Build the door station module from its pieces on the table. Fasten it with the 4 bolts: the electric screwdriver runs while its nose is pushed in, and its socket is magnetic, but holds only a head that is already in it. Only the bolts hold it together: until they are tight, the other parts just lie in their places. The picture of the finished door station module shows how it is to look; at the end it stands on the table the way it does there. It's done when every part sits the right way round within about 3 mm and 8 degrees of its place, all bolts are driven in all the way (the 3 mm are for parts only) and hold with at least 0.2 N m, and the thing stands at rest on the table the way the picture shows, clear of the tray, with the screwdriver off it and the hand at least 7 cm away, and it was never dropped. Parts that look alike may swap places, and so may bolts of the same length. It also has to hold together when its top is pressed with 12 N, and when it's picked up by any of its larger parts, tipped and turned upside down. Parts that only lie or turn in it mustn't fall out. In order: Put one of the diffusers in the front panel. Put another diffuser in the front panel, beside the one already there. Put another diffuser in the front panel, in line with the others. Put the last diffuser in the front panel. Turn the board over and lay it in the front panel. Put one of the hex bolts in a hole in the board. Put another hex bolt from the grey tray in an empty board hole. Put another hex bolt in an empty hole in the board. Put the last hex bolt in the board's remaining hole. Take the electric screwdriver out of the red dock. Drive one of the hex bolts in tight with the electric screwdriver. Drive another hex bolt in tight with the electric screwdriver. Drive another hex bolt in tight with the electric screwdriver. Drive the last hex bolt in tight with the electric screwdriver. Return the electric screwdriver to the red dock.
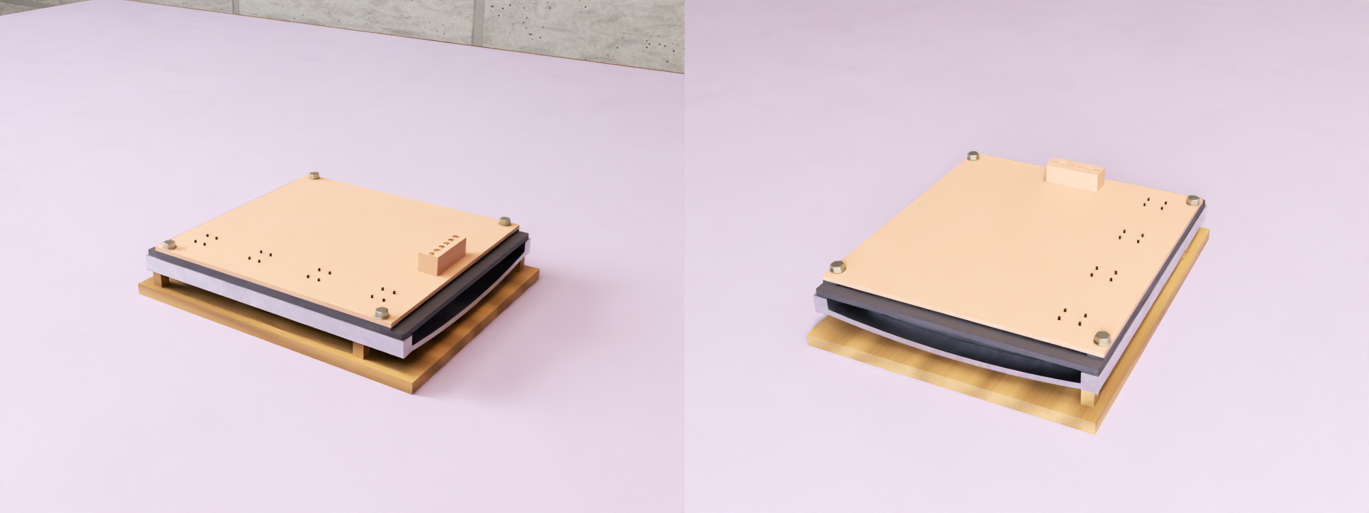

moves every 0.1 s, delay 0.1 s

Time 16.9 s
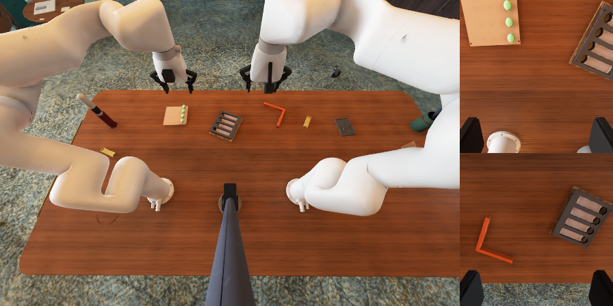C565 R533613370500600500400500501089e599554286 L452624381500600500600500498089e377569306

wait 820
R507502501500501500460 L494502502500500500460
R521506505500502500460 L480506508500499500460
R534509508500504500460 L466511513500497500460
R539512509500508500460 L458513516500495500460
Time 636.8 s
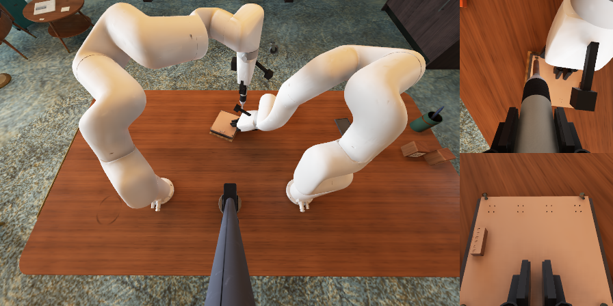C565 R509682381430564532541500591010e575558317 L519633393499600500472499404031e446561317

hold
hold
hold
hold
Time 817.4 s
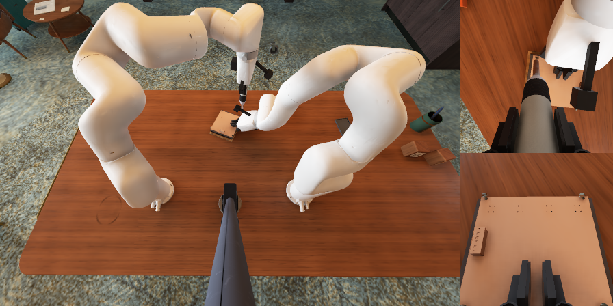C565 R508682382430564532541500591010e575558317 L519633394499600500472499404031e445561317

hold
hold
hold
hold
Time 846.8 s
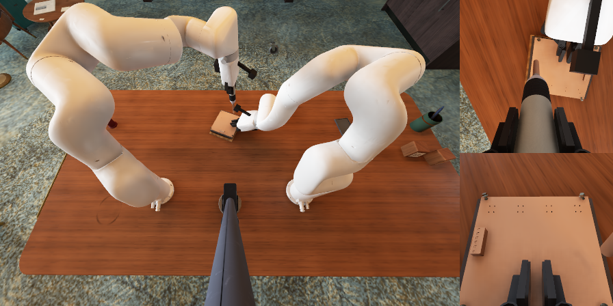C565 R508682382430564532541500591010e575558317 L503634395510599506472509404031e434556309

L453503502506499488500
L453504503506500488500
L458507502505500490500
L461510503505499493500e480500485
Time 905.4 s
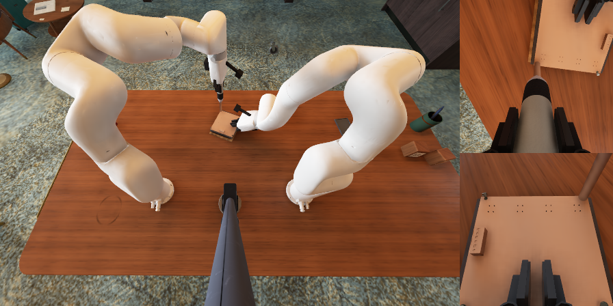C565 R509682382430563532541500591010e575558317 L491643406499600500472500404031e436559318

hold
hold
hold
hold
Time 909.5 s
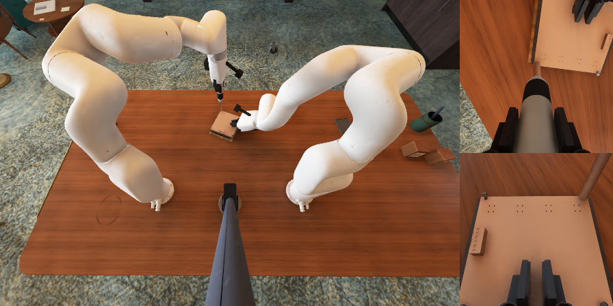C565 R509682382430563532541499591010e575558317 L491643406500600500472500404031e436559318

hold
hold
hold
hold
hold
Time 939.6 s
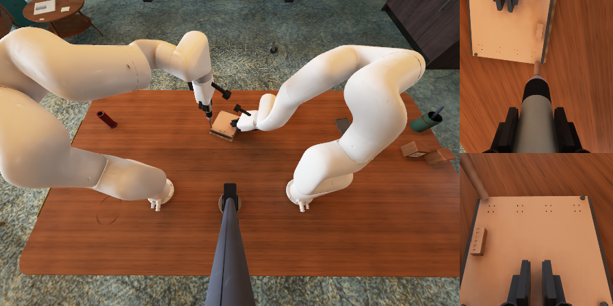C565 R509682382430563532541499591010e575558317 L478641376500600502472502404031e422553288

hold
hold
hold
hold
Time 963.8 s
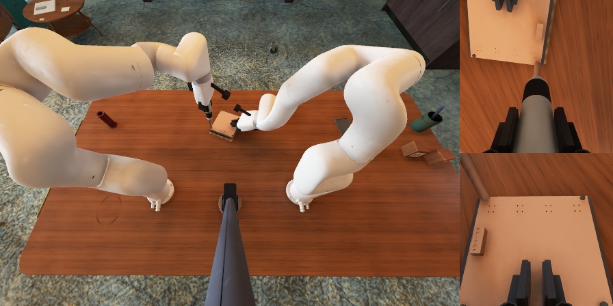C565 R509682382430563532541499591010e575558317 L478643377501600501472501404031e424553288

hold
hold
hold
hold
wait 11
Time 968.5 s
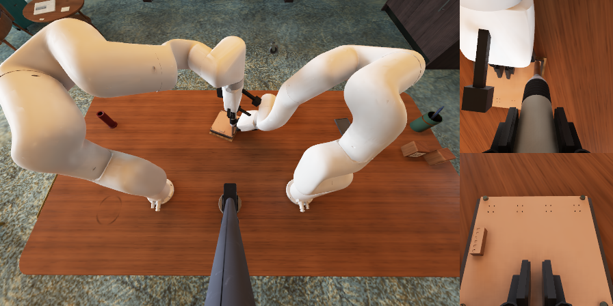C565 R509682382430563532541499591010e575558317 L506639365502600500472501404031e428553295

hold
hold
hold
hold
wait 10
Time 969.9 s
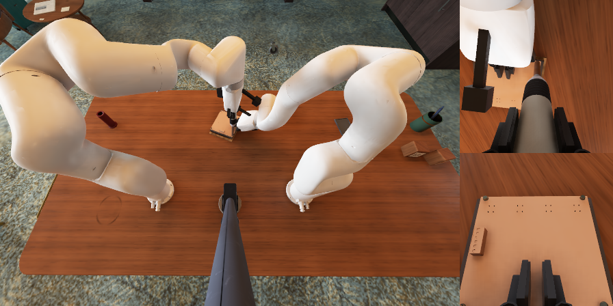C565 R509682382430563532541499591010e575558317 L506639365502600500472501404031e428553295

hold
hold
hold
hold
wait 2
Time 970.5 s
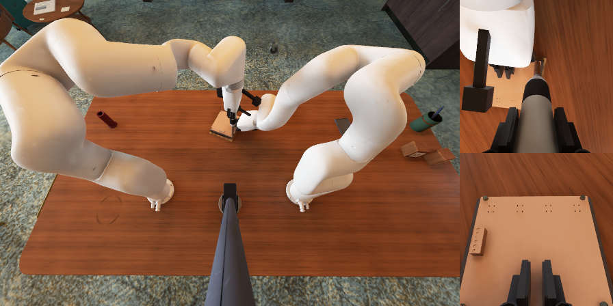C565 R509682382430563532541499591010e575558317 L506639365502600500472501404031e428553295

hold
hold
hold
hold
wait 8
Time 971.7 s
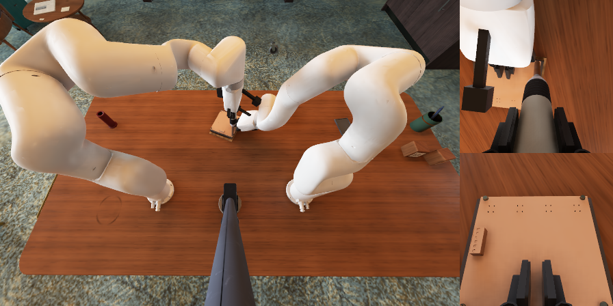C565 R509682382430563532541499591010e575558317 L506639365502600500472501404031e428553295

hold
hold
hold
hold
hold
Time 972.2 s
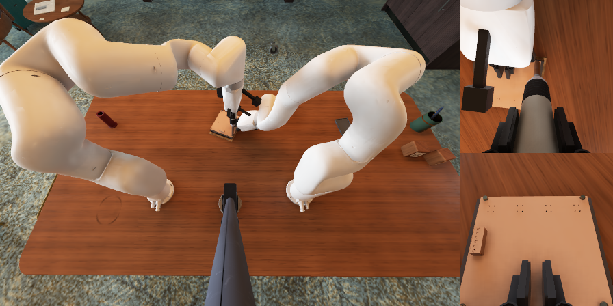C565 R509682382430563532541499591010e575558317 L506639365502600500472501404031e428553295

hold
hold
hold
hold
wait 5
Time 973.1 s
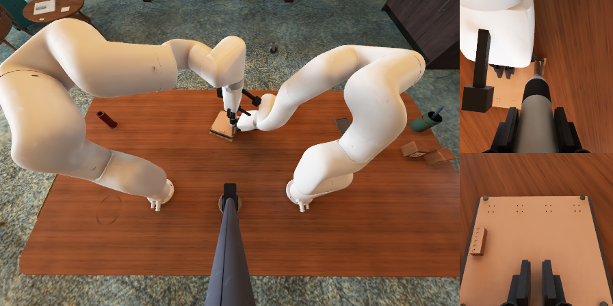C565 R509682382430563532541499591010e575558317 L506639365502600500472501404031e428553295

hold
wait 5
L500500500
hold
L499501500
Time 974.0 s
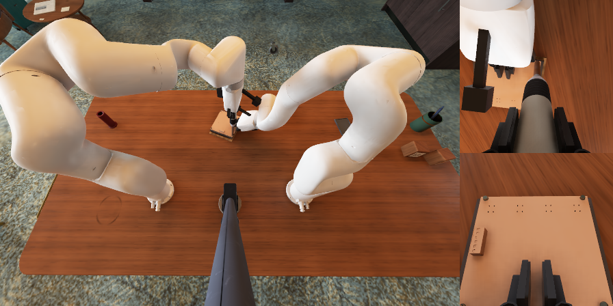C565 R509682382430563532541499591010e575558317 L506639365502600500472501404031e428553295

hold
L499500500
L499500501
L499501500
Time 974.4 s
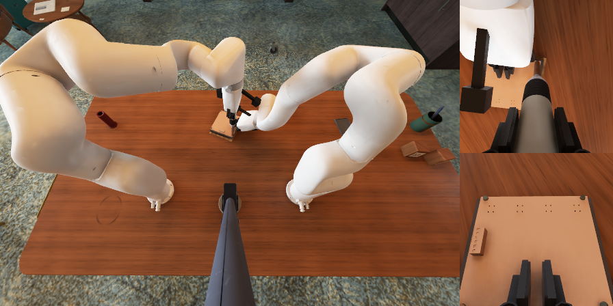C565 R509682382430563532541499591010e575558317 L506639365502600500472501404031e428553295

hold
L500500500
L500500500
L499501500
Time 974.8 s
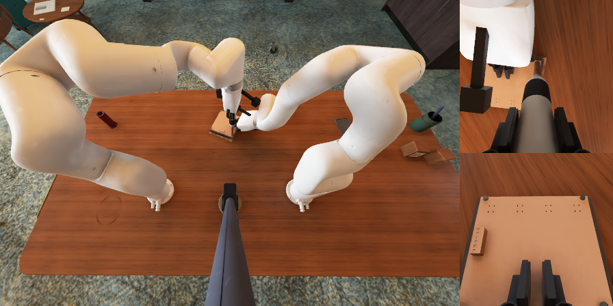C565 R509682382430563532541499591010e575558317 L506640365502600500472501404031e428553295

L499501500
hold
L499500500
L499501500
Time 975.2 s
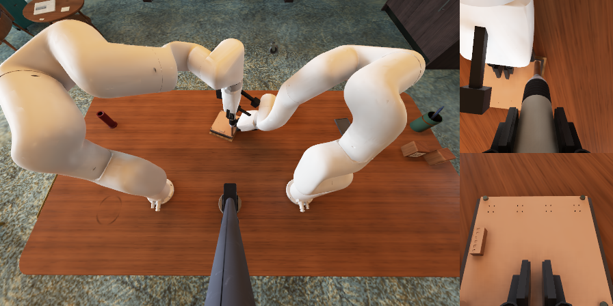C565 R509682382430563532541499591010e575558317 L506641365502600500472501404031e428553295

hold
L500501500
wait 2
L500501499
hold
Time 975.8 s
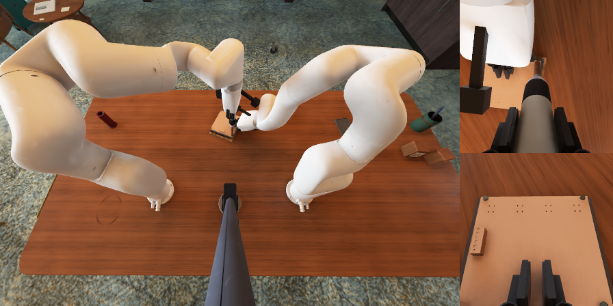C565 R509682382430563532541499591010e575558317 L506641365502600500472501404031e428553295

hold
hold
hold
hold
hold
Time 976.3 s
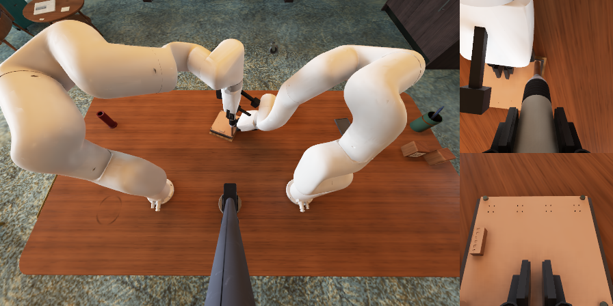C565 R509682382430563532541499591010e575558317 L506641365502600501472501404031e428553295

hold
hold
hold
hold
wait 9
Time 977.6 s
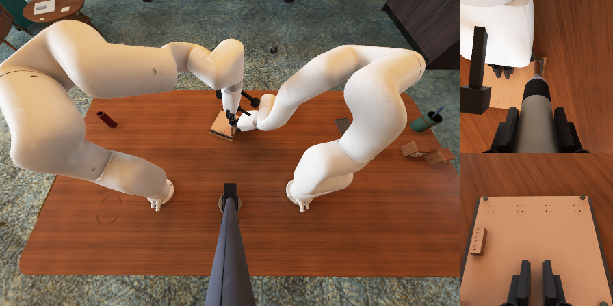C565 R509682382430563532541499591010e575558317 L506641365502600501472501404031e428553295

hold
hold
hold
hold
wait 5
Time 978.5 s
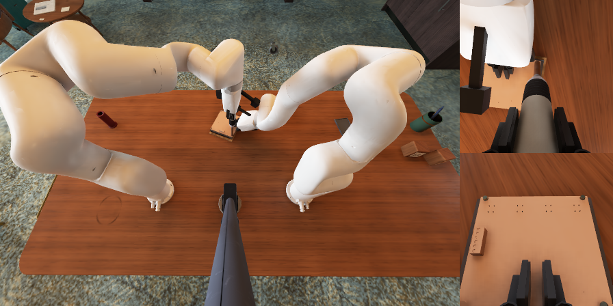C565 R509682382430563532541499591010e575558317 L506641365502600501472501404031e428553295

hold
hold
hold
hold
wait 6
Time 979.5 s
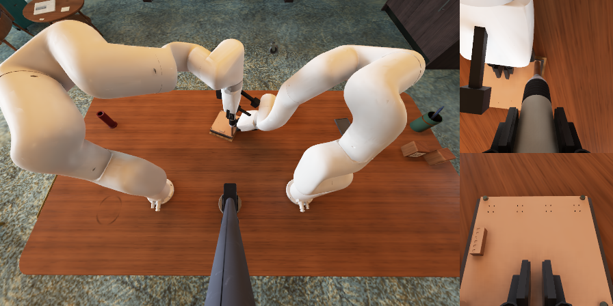C565 R509682382430563532541499591010e575558317 L506641365502600501472501404031e428553295

hold
hold
hold
hold
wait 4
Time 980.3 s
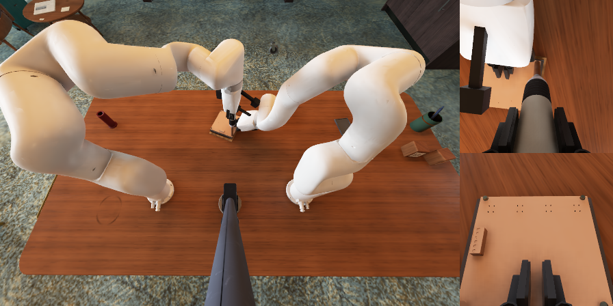C565 R509682382430563532541499591010e575558317 L506641365502600501472501404031e428553295

hold
hold
hold
hold
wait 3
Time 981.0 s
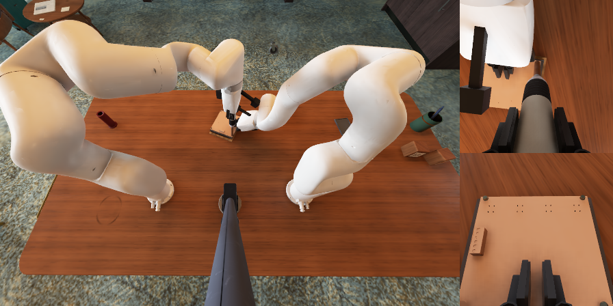C565 R509682382430563532541499591010e575558317 L506641365502600501472501404031e428553295

hold
hold
hold
hold
hold
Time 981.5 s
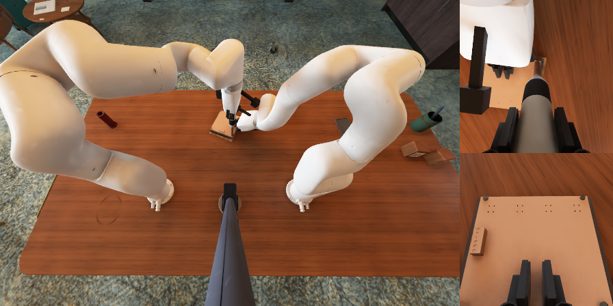C565 R509682382430563532541499591010e575558317 L506641365502600501472501404031e428553295

hold
hold
hold
hold
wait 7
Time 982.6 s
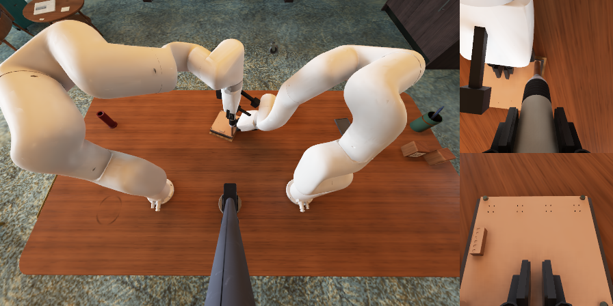C565 R509682382430563532541499591010e575558317 L506641365502600501472501404031e428553295

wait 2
L500503500
hold
L500504500
hold
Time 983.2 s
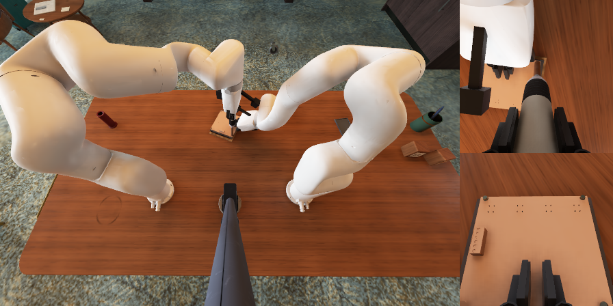C565 R509682382430563532541499591010e575558317 L506641365502600500472501404031e428553295

L499504500
hold
L499504499
hold
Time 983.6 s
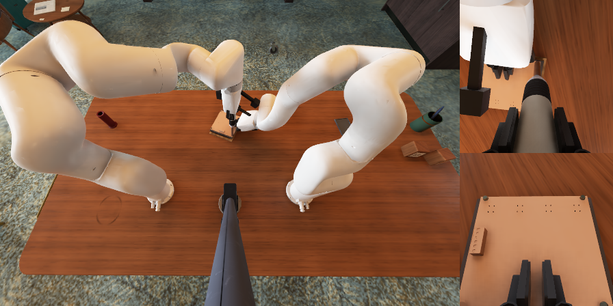C565 R509682382430563532541499591010e575558317 L506641365502600500472501404031e428553295

L500504500
L500503500
hold
L499504500
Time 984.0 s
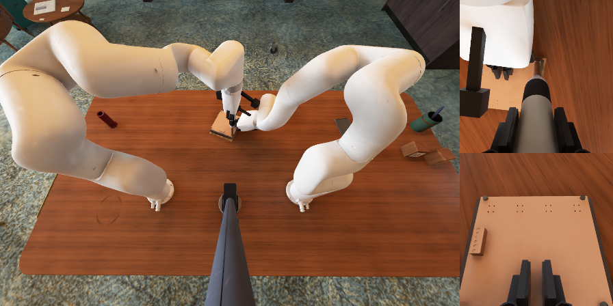C565 R509682382430563532541499591010e575558317 L506642365502600500472501404031e428553295

hold
L499504500
hold
hold
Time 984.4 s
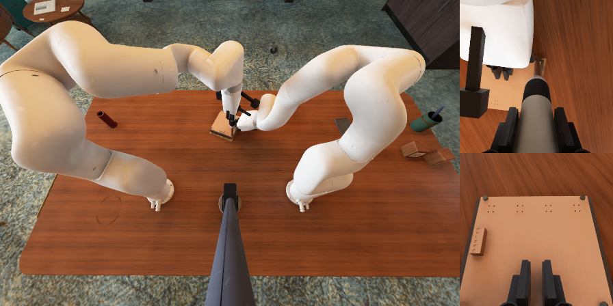C565 R509682382430563532541499591010e575558317 L506642365502600500472501404031e428553295

L500504500
hold
L499504500
L499504499
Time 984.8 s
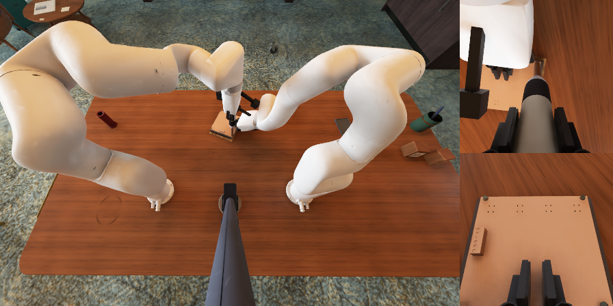C565 R509682382430563532541499591010e575558317 L506642365502600500472501404031e428553295

hold
hold
L499504500
L499505500
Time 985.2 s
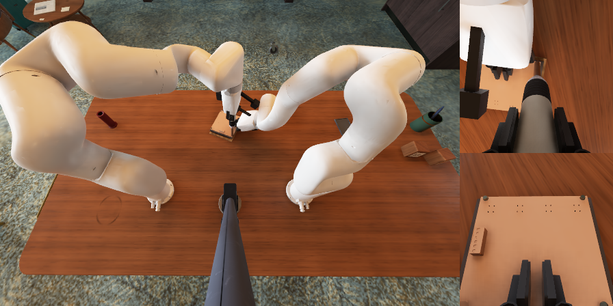C565 R509682382430563532541499591010e575558317 L506642365502600500472501404031e428553295

hold
hold
hold
hold
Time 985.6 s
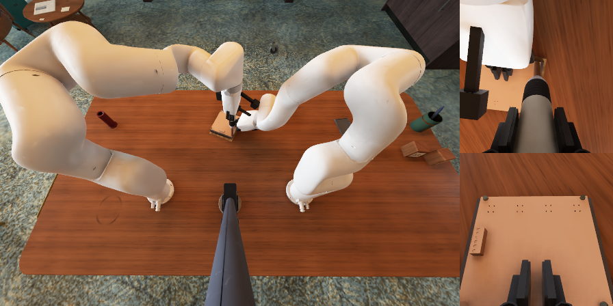C565 R509682382430563532541499591010e575558317 L506642365502600500472501404031e428553295

hold
L499505499
hold
hold
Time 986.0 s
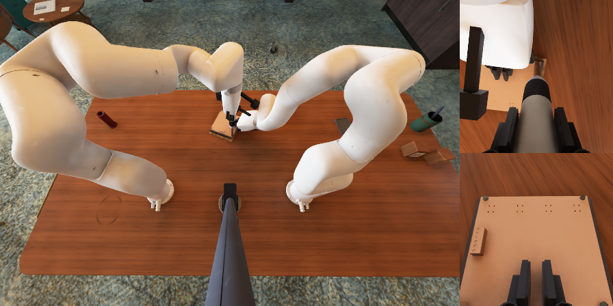C565 R509682382430563532541499591010e575558317 L505643365502600500472501404031e428553295

hold
hold
hold
hold
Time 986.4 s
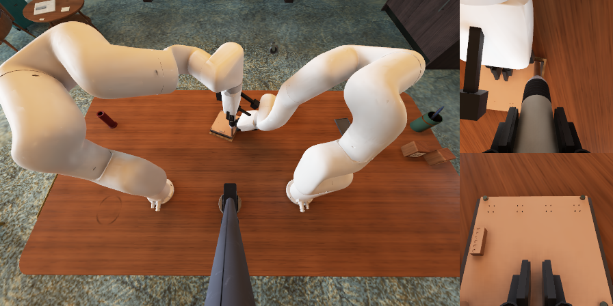C565 R509682382430563532541499591010e575558317 L506643365502600500473501404031e428553295

L499505500
L499505500500500501500
hold
hold
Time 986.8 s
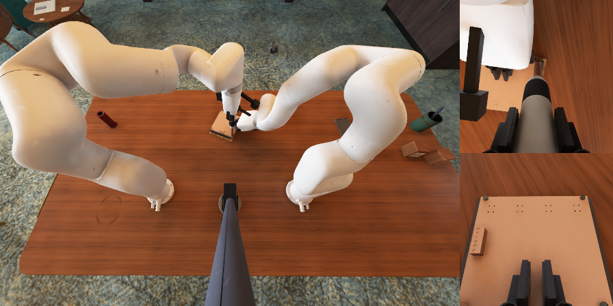C565 R508682382430563532541499591010e575558317 L506643365502600500473501404031e428553295

hold
hold
hold
hold
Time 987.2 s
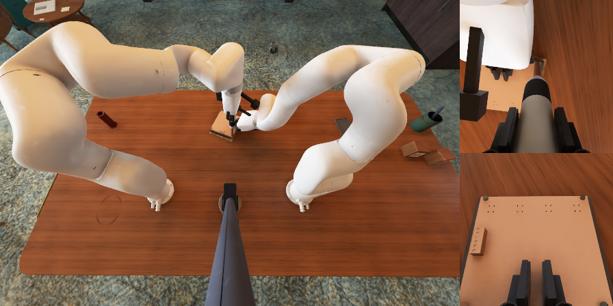C565 R508682382430563532541499591010e575558317 L506643365502600500473501404031e428553295

hold
hold
hold
hold
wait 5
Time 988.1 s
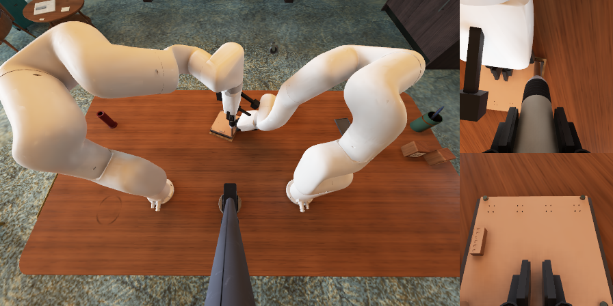C565 R508682382430563532541499591010e575558317 L506643365502600500473501404031e428553295

hold
hold
hold
hold
hold
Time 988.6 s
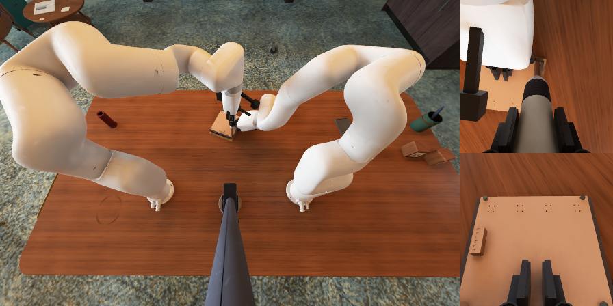C565 R508682382430563532541499591010e575558317 L506643365502600500473501404031e428553295

hold
hold
hold
hold
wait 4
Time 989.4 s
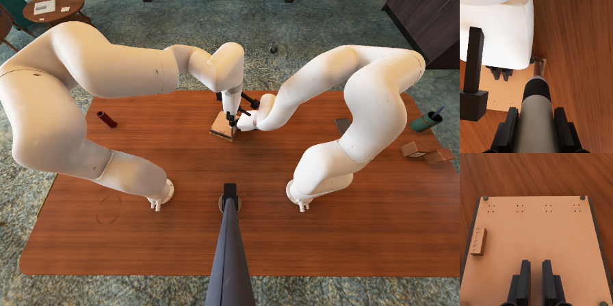C565 R508682382430563532541499591010e575558317 L506643365502600500473501404031e428553295

hold
hold
hold
hold
hold
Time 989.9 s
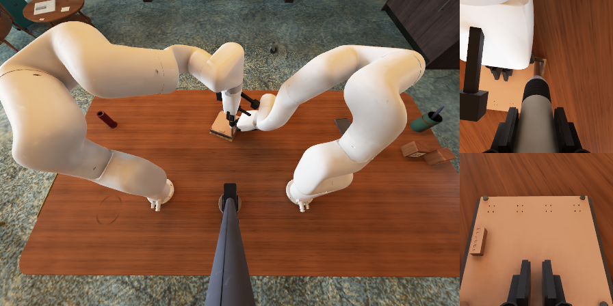C565 R508682382430563532541499591010e575558317 L506643365502600500473501404031e428553295

hold
hold
hold
hold
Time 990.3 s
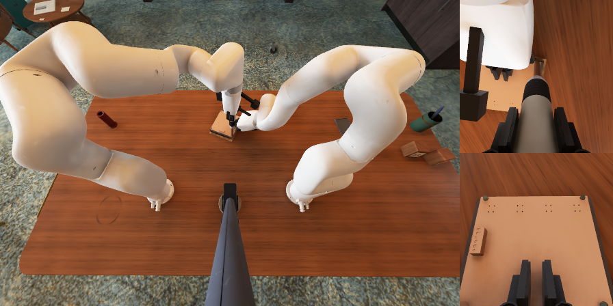C565 R508682382430563532541499591010e575558317 L506643365502600500473501404031e428553295

hold
hold
hold
hold
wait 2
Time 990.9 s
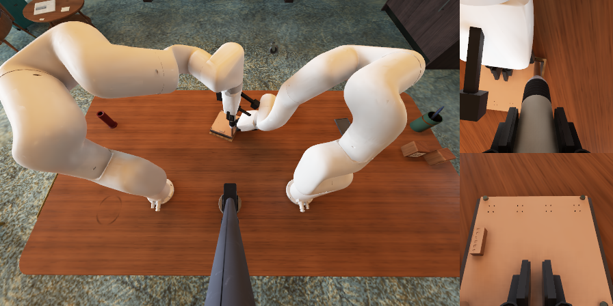C565 R508682382430563532541499591010e575558317 L506643365502600500473501404031e428553295

hold
hold
hold
hold
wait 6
